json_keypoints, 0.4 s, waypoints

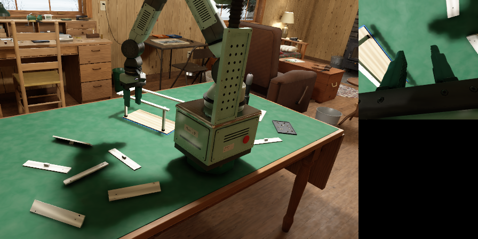R 291 201 949, 0 0 -100, -7 100 0, 42. Camera -661 738 1392, 69 -58 -42, -61 -79 8
{"arm": {"points": [290.3, 200.7, 1068.8, 292.9, 169.7, 948.8, 288.5, 231.7, 948.8]}}

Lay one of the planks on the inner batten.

{"arm": {"points": [192.2, 290.8, 971.6, 197.1, 259.9, 851.7, 187.4, 321.3, 851.6]}}
